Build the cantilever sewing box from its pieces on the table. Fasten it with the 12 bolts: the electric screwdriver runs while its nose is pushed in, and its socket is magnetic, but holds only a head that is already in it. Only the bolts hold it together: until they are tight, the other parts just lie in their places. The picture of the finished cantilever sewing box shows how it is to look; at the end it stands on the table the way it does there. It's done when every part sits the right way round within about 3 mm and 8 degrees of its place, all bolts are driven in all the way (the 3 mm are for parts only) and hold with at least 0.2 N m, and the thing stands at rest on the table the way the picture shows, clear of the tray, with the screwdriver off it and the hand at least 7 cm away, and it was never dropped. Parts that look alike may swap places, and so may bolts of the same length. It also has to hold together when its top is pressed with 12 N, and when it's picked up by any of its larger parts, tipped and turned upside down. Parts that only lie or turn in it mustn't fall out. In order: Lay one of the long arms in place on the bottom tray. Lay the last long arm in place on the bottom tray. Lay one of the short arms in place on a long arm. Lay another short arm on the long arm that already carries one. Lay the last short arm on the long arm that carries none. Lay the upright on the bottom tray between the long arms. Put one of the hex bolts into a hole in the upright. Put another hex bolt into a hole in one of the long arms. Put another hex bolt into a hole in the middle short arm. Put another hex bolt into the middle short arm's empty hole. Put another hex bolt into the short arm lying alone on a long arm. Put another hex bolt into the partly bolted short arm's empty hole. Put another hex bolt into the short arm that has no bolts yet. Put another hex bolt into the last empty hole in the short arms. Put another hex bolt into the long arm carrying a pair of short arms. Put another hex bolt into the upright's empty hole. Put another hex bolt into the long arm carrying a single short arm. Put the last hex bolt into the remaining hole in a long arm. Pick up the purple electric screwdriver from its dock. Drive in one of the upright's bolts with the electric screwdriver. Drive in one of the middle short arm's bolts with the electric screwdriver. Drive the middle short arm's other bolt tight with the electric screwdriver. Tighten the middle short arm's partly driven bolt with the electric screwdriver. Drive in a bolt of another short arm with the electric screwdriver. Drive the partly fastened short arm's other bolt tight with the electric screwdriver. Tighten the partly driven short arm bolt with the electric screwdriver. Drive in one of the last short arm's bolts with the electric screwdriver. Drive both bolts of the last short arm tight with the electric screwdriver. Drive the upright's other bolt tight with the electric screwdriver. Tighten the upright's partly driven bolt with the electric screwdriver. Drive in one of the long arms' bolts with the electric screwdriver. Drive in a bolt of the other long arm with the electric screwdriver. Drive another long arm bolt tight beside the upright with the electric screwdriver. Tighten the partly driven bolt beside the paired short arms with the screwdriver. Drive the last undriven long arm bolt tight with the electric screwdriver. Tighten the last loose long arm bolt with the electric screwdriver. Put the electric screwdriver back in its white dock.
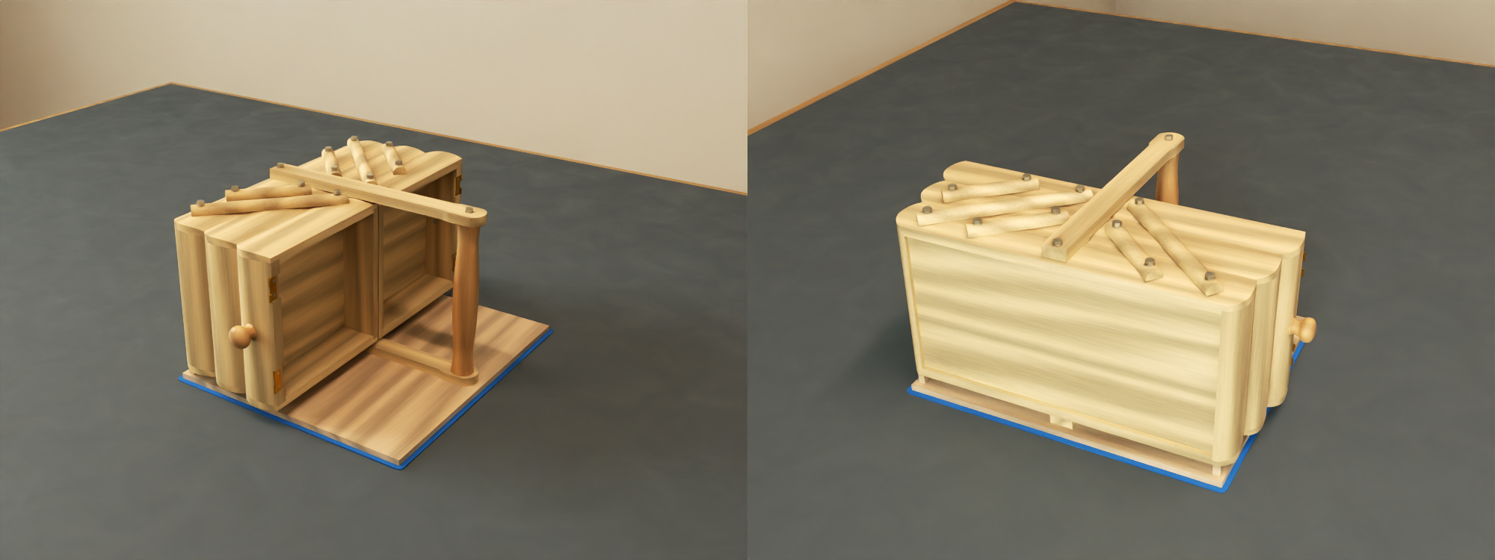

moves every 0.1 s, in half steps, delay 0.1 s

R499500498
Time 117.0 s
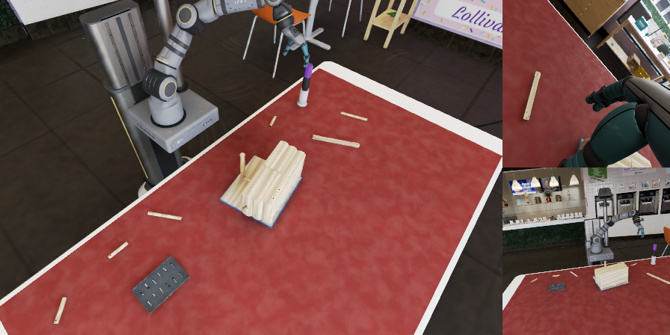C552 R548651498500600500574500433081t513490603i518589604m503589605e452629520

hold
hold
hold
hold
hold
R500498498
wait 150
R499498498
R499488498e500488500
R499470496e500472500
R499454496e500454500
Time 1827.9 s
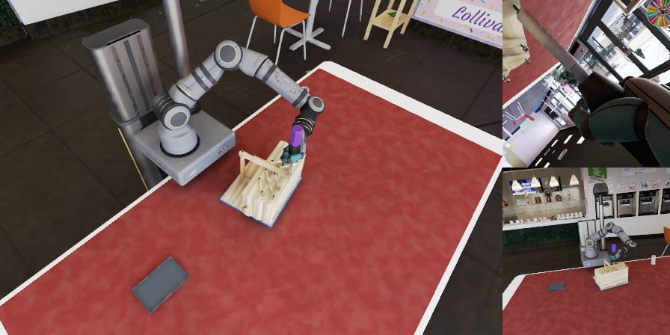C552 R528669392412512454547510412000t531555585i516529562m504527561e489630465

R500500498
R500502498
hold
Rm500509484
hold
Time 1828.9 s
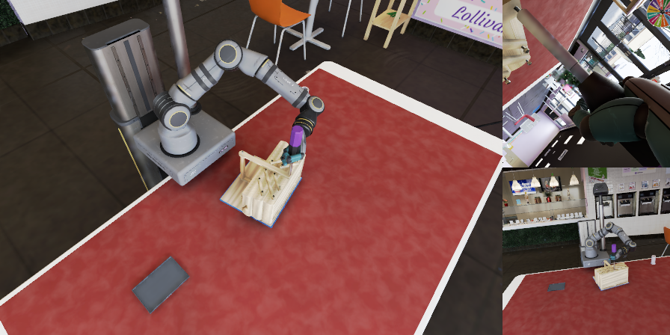C552 R528670392412512454547510412000t531555585i516529562m505527561e490630465

hold
Rt497509495
hold
hold
Rm500509484
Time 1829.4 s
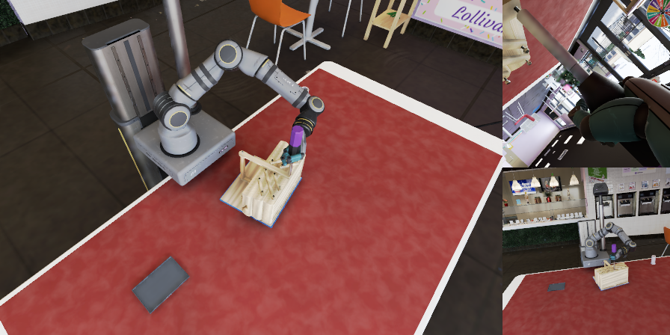C552 R528670392412512454547510412000t531554586i516529563m504527561e490630465

hold
hold
hold
hold
hold
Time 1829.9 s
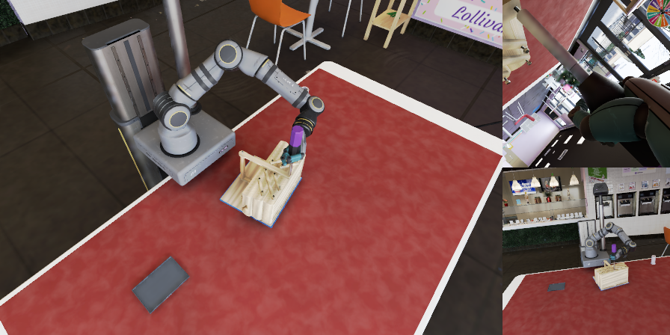C552 R528670392412512454547510412000t531554586i516529563m504527561e490630465

hold
Rt497510493
hold
hold
hold
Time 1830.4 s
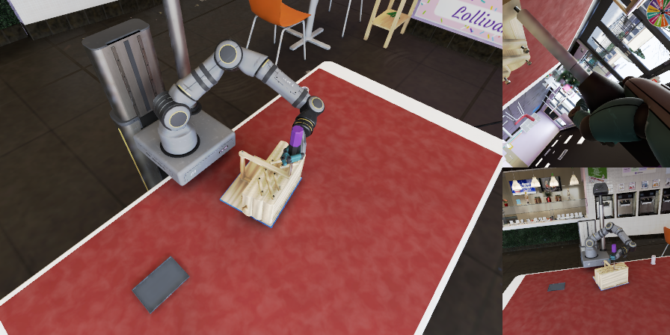C552 R528670392412512454547510412000t530555586i516529563m504527561e490630465

hold
hold
hold
Rm501509484
Rt498509493
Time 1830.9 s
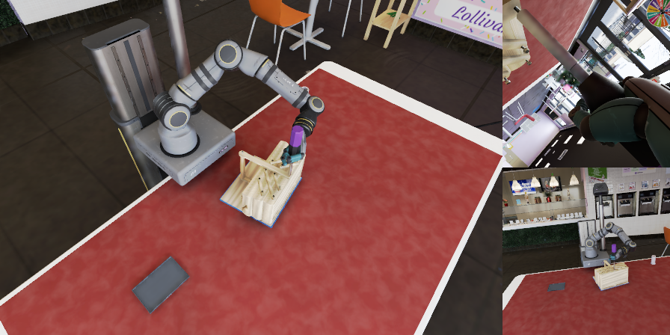C552 R528670392412512454547510412000t530555586i516529563m504527561e490630465

hold
hold
Rm500509484
Rt498509495
hold
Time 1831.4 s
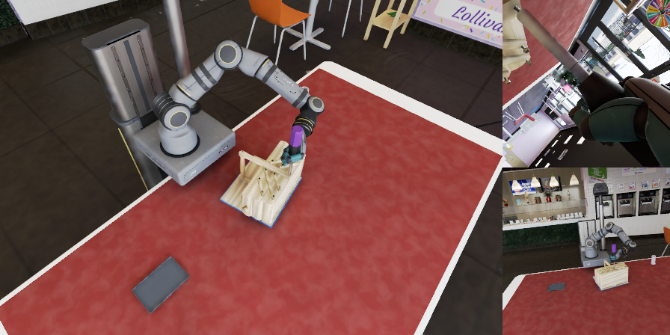C552 R528670392412512454547510412000t531555585i516529562m505527561e490630465

hold
hold
hold
hold
Rm499509484
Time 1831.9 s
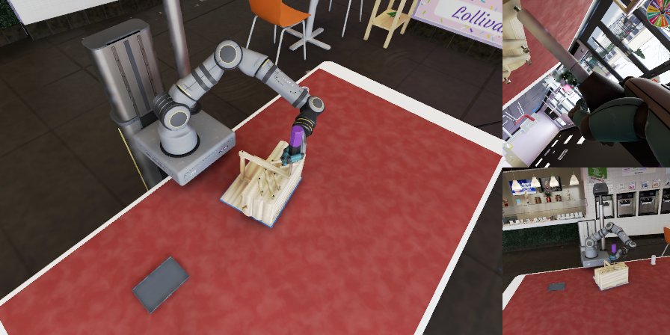C552 R528670392412512454547510412000t531555586i516529562m505527561e490630465

hold
Rt497509494
hold
hold
hold
Rm500509484
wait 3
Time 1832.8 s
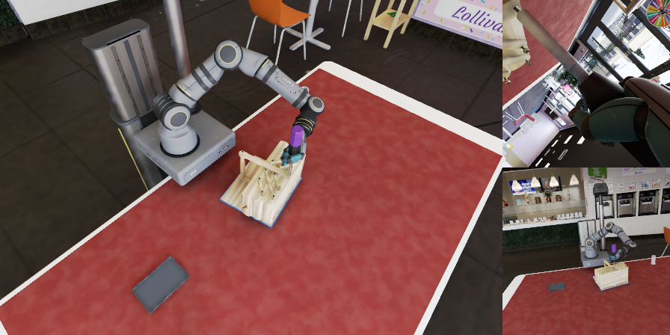C552 R528670392412512454547510412000t531555586i516529562m504527561e490630465

hold
hold
hold
R499500498
hold
R499502498
hold
Rm501509484
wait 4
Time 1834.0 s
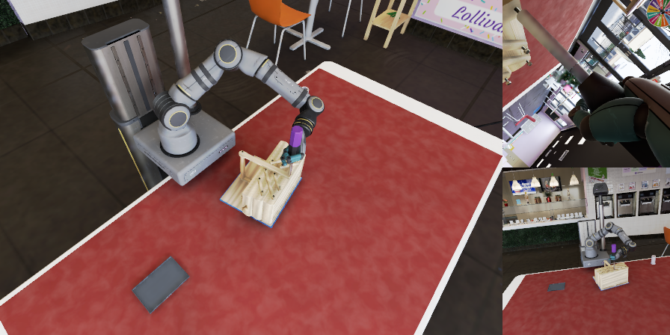C552 R528670392412513454547510412000t531555586i516529562m505527561e490630465

hold
hold
Rm500509484
hold
hold
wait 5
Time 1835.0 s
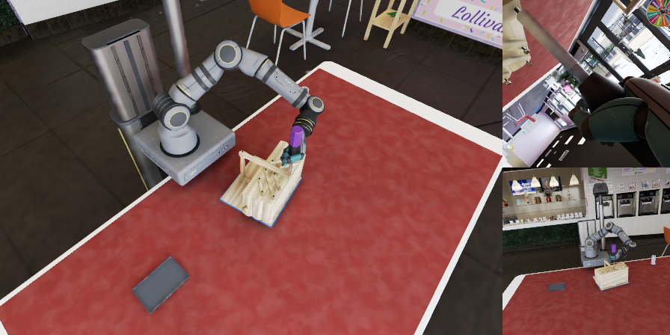C552 R528670392412513454547510412000t531555586i516529562m505527561e490630465

hold
Rt498509493
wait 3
Rt498508495
Rm499510485
hold
hold
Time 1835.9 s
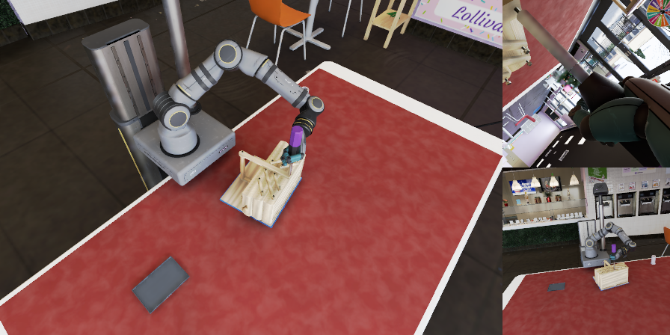C552 R528670392412513454547510412000t531555585i516529562m504528561e490630465

hold
hold
hold
Rm501509484
hold
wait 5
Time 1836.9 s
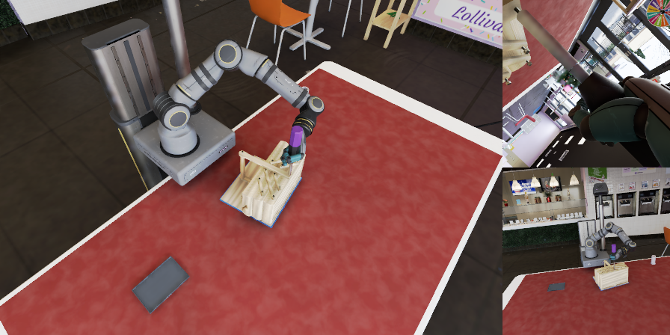C552 R528670392412513454547510412000t531555585i516529562m505528561e490630465

Rt497508495
hold
hold
hold
hold
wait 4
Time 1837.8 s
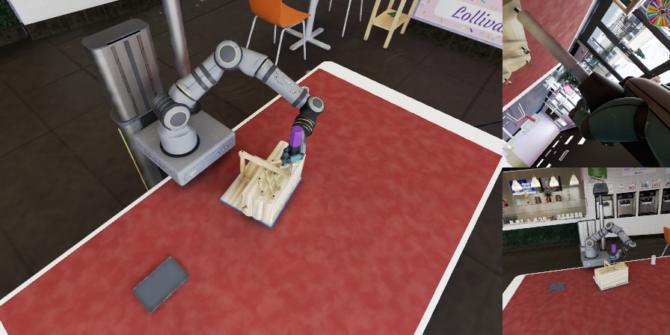C552 R528670392412513454547510412000t530555585i516529562m505528561e490630465

Rm500509484
hold
Rt498508495
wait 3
R499502498
R499504498
R499506498
R499506496
Ri502508479
R499504498
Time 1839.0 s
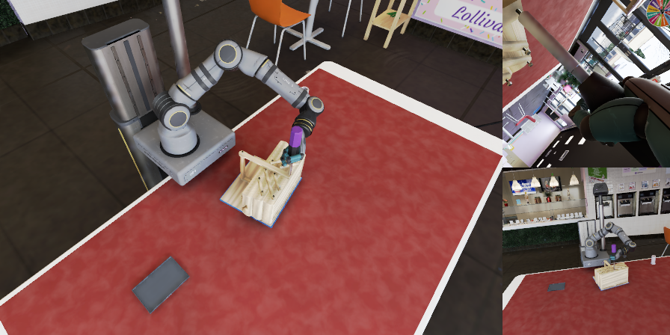C552 R528670392412513454547509412000t531555586i516529562m505528561e490630465

hold
hold
hold
hold
hold
